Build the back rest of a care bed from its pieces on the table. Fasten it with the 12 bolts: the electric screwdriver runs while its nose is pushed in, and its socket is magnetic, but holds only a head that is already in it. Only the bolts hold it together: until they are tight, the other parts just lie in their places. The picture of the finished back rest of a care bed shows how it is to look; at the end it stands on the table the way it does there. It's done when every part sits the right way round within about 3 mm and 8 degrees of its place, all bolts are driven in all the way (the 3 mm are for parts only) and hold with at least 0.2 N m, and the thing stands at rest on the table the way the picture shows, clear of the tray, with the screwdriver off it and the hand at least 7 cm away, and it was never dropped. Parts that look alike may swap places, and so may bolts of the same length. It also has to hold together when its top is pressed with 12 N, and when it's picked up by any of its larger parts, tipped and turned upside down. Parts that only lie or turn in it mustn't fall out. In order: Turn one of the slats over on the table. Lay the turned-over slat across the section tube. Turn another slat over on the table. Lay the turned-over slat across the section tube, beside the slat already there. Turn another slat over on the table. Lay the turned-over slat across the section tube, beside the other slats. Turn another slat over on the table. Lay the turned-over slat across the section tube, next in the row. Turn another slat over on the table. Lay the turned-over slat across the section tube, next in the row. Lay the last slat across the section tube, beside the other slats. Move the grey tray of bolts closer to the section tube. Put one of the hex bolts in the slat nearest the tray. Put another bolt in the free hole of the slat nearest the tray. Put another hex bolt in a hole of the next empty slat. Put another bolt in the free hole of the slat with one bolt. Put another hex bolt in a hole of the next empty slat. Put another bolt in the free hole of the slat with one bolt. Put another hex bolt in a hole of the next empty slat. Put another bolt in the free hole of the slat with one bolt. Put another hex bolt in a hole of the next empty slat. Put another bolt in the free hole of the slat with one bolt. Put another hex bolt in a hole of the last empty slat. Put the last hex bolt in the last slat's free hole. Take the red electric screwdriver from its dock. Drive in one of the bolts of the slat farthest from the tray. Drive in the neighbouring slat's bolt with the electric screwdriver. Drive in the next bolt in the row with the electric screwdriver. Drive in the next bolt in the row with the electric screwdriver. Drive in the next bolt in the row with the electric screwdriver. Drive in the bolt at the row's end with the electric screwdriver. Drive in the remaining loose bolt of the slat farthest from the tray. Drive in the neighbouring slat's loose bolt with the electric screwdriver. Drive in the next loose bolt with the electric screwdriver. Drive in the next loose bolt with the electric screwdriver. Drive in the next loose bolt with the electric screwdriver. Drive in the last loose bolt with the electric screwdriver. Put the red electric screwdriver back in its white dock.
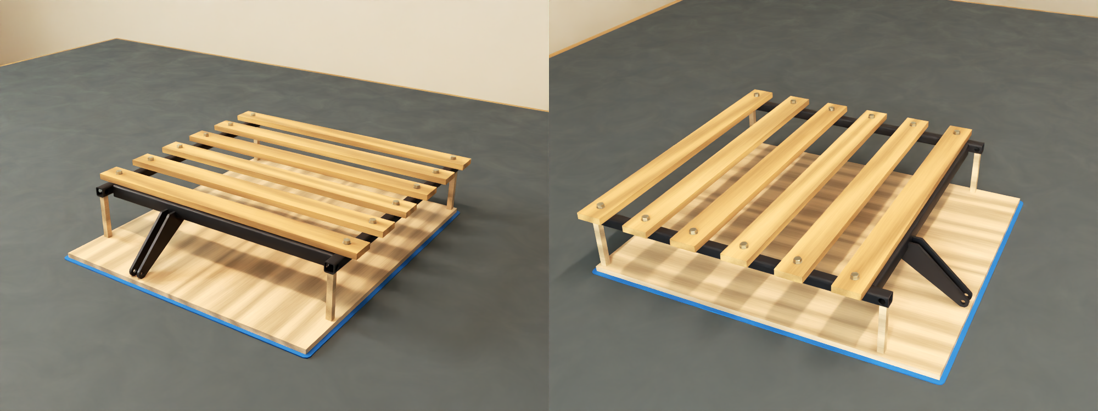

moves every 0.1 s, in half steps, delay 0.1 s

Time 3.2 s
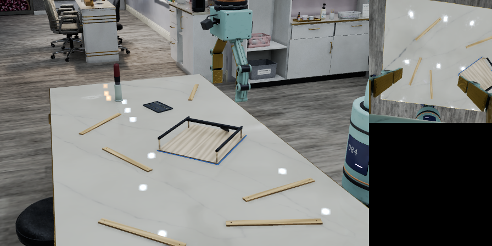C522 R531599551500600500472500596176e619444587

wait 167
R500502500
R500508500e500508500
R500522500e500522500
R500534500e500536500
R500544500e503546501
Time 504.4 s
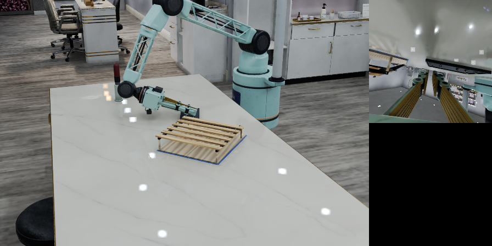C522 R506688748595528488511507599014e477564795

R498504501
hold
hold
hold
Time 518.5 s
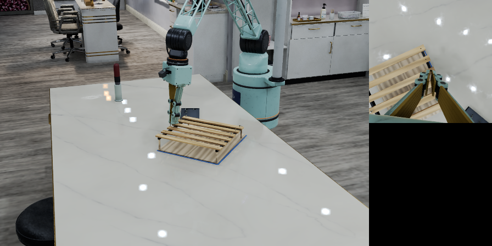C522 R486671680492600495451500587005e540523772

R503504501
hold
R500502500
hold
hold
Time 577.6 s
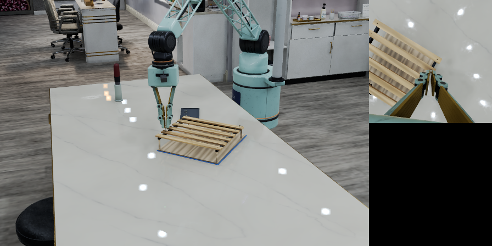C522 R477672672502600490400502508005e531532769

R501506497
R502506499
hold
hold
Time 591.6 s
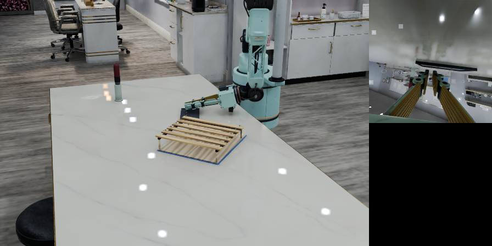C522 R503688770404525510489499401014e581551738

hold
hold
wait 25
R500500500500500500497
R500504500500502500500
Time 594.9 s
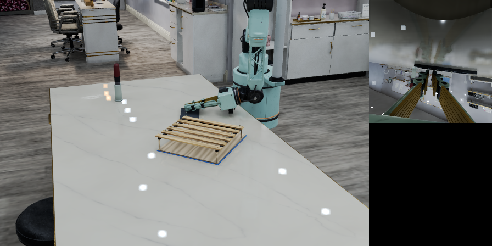C522 R503690770404525513487500401011e581552738

R500508500
R501508502
R501506502
hold
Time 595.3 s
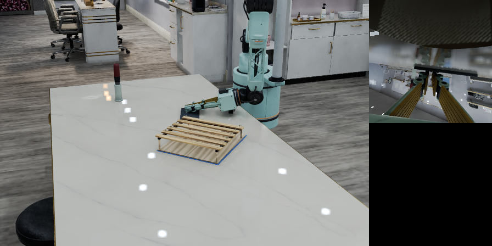C522 R503692770404525512487499401011e581554737

hold
hold
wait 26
R500506500501502497495
R500506500501502497495
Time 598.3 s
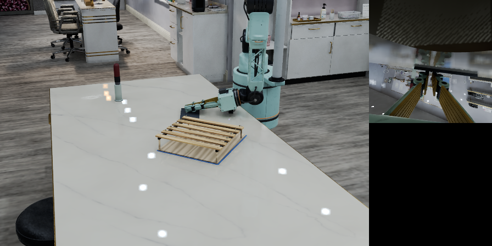C522 R503692770404525512487499401011e581555736

R500506500499500498495
R502502499
hold
R499506498
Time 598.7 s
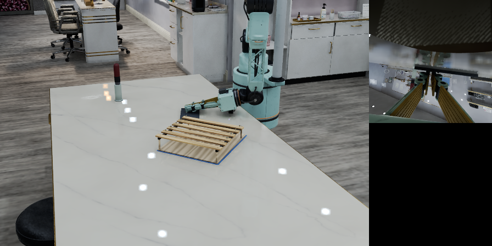C522 R503692770404525513487499401006e581555736

R499506498
hold
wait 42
R499504498
R498500496
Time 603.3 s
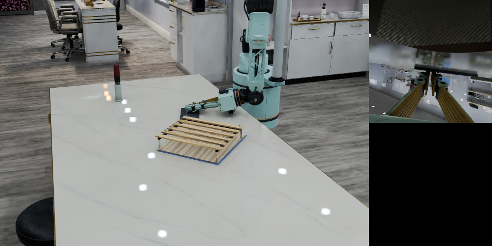C522 R503692770404525513487500401006e581555736

R493492492500498496500
R482478480500496491500
R467466465499494487500
R455464447498492480500
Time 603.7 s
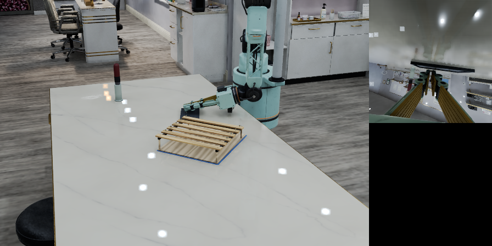C522 R501688767405529511489500401006e579549740

R449464432498488476500
R455464422497486474500
R466466414497486474500
R475468409497486474500
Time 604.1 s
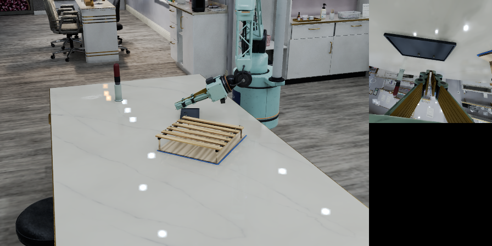C522 R490681751411545505495501400006e569527756

R478468405499484473500
R482466405499484473500
R489466401499484473500
R496468402499484473500
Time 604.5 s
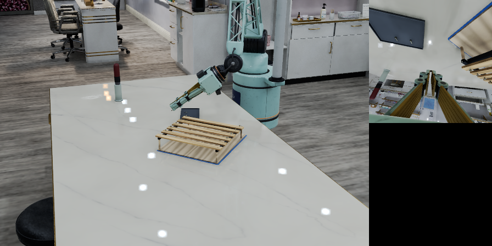C522 R486674731420560498504502400006e566513771

R504470404499486473500
R514474405499486473500
R520478407502484474500
R522478408502484474500
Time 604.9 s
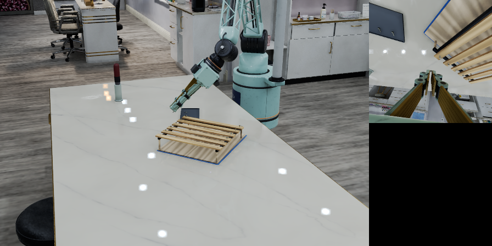C522 R487667710434575494513503401006e565507778

R522478406500486475500
R524482407503488476500
R531486408503488476500
R538486406503486476500
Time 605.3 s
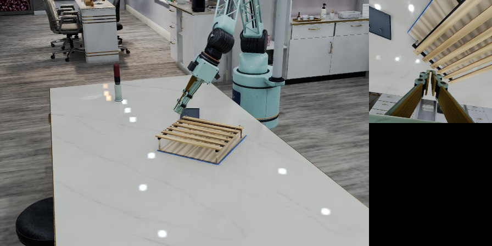C522 R493663689449586492522504402006e564508777

R540488407504486475500
R545492407504488475500
R550494409504488475500
R558498414506486474500
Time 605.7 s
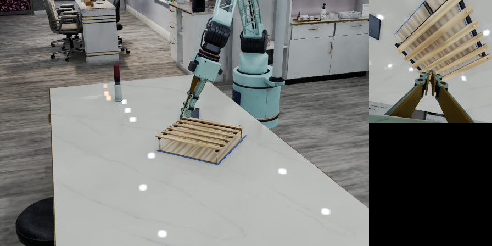C522 R502659669465594493531505405006e562515770

R563506420506486474500
R571512425506488474500
R574514432507488476500
R581518440509488475500
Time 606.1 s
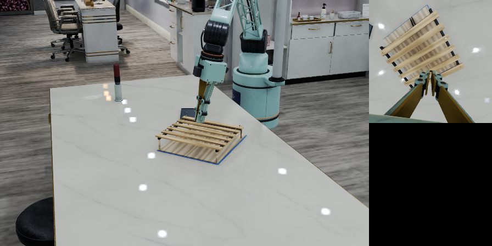C522 R515659652483599498540505408006e561527759

R585522447509490475500
R583530459510490476500
R577534474509490479500
R558532484505494484500
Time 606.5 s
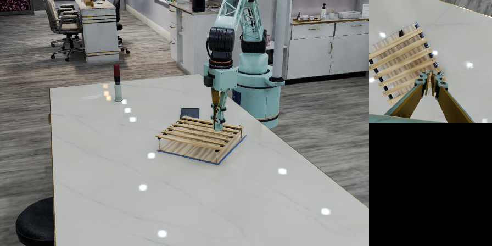C522 R533663641499600505548505412006e562543747

R535526492503498489500
R517516498
R508508498
hold
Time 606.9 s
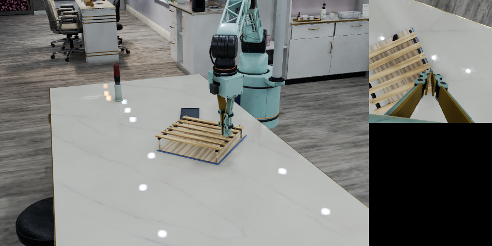C522 R539668639504600508550505413006e563550743

hold
R501502502499500498500
hold
hold
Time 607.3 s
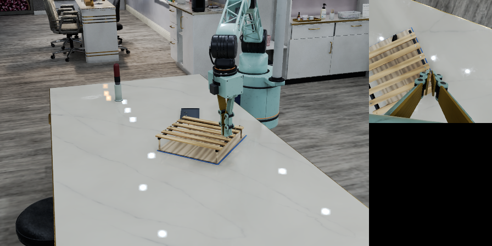C522 R539668640505600507550504413006e563549743

hold
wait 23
R496502497
R491504496
R484508491
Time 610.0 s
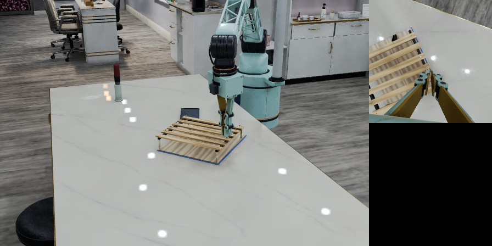C522 R539668639505600507550504413006e563550743

R478510489
R475514488
R477514487
R483514489
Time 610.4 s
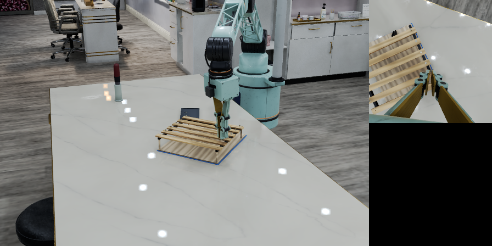C522 R535670637506600508550504413006e560555741

R489510492
R495508498
hold
R500502500
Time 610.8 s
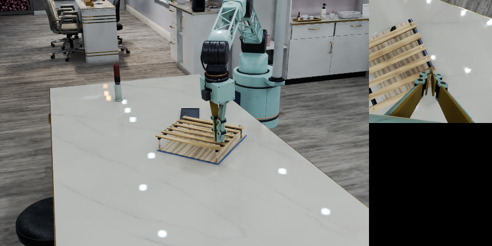C522 R532672636506600508550504413006e558559739

R502500499
hold
hold
hold
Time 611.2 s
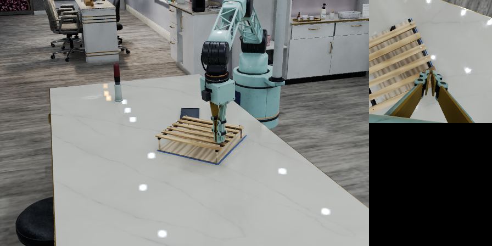C522 R532673636505600507550504413006e559558739

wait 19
R499502498
R501504497
R502506499
R501506502
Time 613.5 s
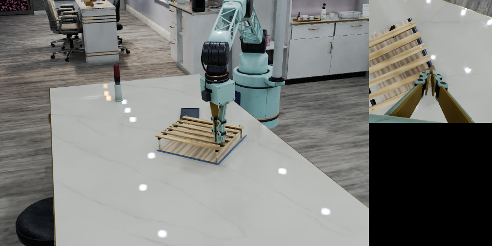C522 R532673635505600507550504413006e559559739

hold
R500502500
hold
hold
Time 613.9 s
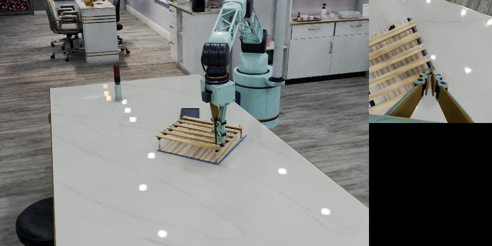C522 R532674636505600507550504413006e559559739

hold
hold
hold
hold
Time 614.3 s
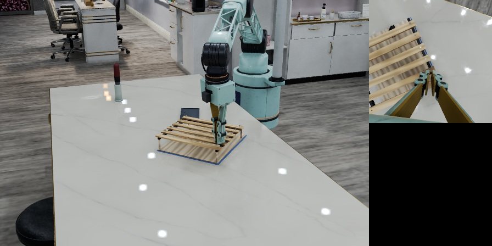C522 R532674636505600507550504413006e559559739

hold
hold
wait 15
R500502500
R500504500
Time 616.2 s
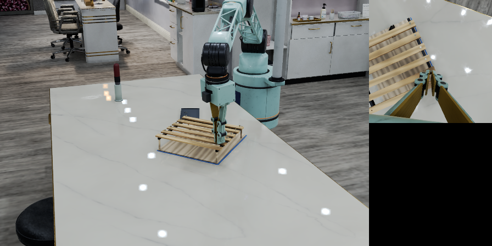C522 R532674636505600507550504413006e559559739

R500506500
hold
R500502500
R499502498
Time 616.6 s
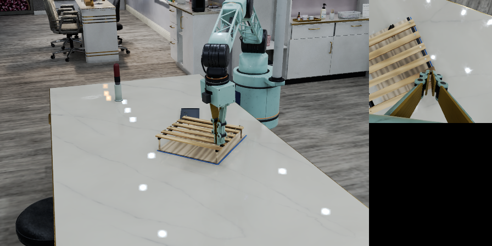C522 R532675636505600507550504413006e559559739

hold
R500502500
hold
hold
hold
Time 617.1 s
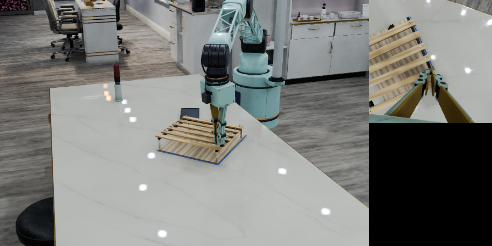C522 R532675635506600507550504413006e558559739

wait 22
R503500501500500500505
R503498501
R500498500
R498494501
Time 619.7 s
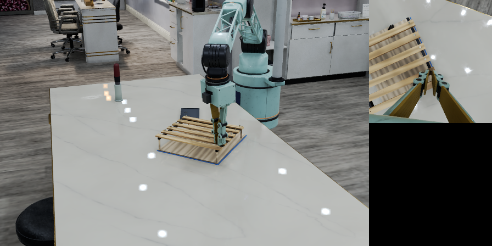C522 R532675635505600507550504413011e559559739

R495490503501500502500
R477480508497502506500
R456474515492504511503
R437468526491506516500
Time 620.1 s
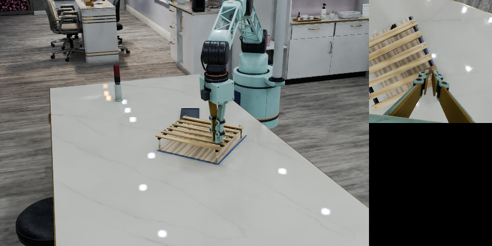C522 R529672637502600506549504413011e559556740

R423468531488506520500
R418474542487506523500
R419480556487508526500
R427488563488508527500
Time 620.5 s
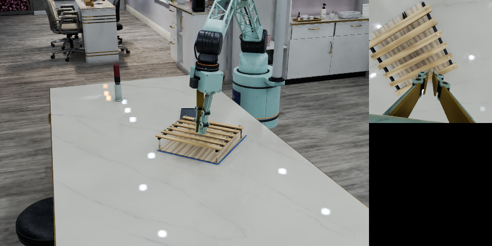C522 R512666645488599497544503410014e556541750

R433492569489508529500
R438496578490510528500
R444498585490510528500
R452502588492508527500
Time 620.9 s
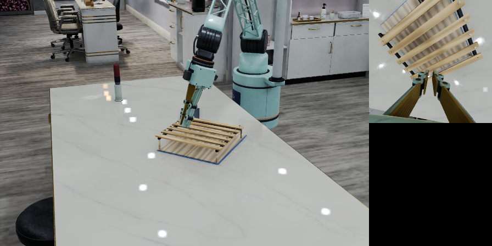C522 R497665661469594489537502407014e557524763

R460506586492508527500
R466508583494508526500
R474508578496508523500
R477508574496510523500
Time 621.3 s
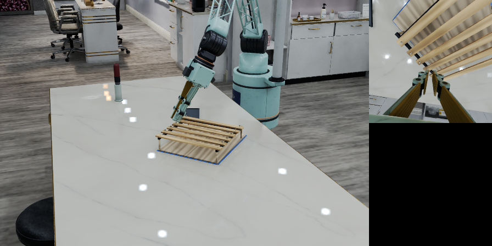C522 R489667679452586484533501405014e559513773

R480512575496510523500
R484512575496508523500
R486512578496508523500
R488514582496510523500
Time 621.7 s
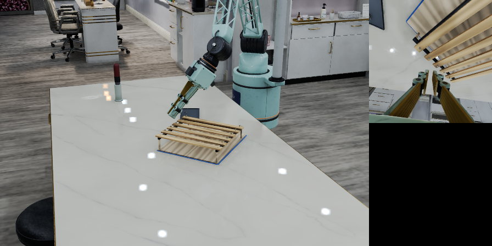C522 R485669696438577483527500404014e561509777

R491516587497512524500
R493522591497512527500
R499528594497512529500
R507530596497512529500
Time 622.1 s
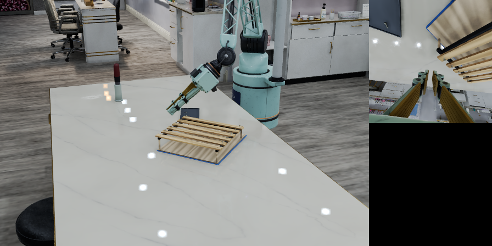C522 R483673715425564483521500402014e562510776

R519528597496512530500
R528530597497512529500
R538530591498512530500
R547528581498514530500
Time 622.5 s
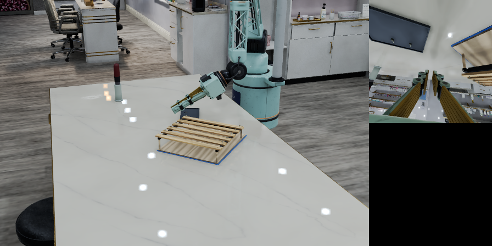C522 R488679737413548486516499401014e565519765

R554532569500514530500
R554536557501512527500
R545536544501512522500
R529524528500510516500
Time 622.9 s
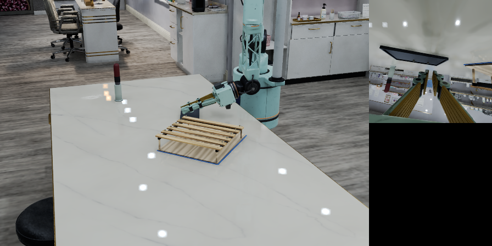C522 R500686751406531490510499400014e575539746

R516514512500506509500
hold
hold
R500502500
